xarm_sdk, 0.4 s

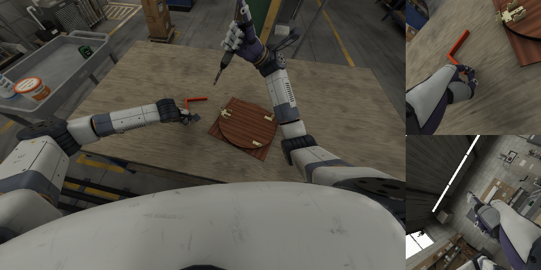R 530 -134 423, -53 76 38, 84 42 33, 0, tips 68 94 80, 22 37 67, 6 32 59, -11 29 57, -27 36 68. L 506 35 24, -13 5 -99, -93 34 14, 0, tips 33 -78 94, 29 -110 121, 5 -40 64, -9 -38 59, -22 -38 55. Base. Camera 116 -9 605, 49 -6 -87, -13 -99 0
right.set_servo_cartesian([530.4, -133.7, 423.3, 41.3, -59.9, -100.6])
right.set_gripper_position(0)
right.move_thumb(68.2, 93.6, 79.5)
right.move_index(21.7, 36.6, 66.8)
right.move_middle(5.5, 31.6, 59.4)
right.move_ring(-11.2, 29.0, 56.5)
right.move_little(-27.1, 36.0, 68.2)
left.set_servo_cartesian([506.5, 34.9, 23.6, 171.8, -0.1, -109.9])
left.set_gripper_position(0)
left.move_thumb(33.0, -78.2, 94.1)
left.move_index(28.8, -110.3, 120.8)
left.move_middle(5.3, -40.4, 64.2)
left.move_ring(-9.4, -37.6, 59.1)
left.move_little(-21.8, -37.6, 54.9)
base.move(0.0, 0.0, 0.0)

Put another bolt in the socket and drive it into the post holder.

right.set_servo_cartesian([530.0, -133.5, 423.9, 41.7, -60.0, -100.9])
right.move_thumb(63.8, 96.0, 79.7)
right.move_index(21.9, 37.0, 63.2)
right.move_middle(4.7, 35.7, 56.4)
right.move_ring(-11.9, 31.4, 52.9)
right.move_little(-27.2, 36.8, 64.7)
left.set_servo_cartesian([506.3, 34.9, 23.7, 171.8, -0.1, -109.9])
left.move_thumb(33.0, -78.4, 94.0)
left.move_index(28.8, -108.9, 121.2)
left.move_middle(5.3, -40.4, 64.1)
left.move_ring(-9.5, -37.7, 59.4)
left.move_little(-21.7, -37.6, 54.9)
base.move(0.0, -0.1, 0.0)
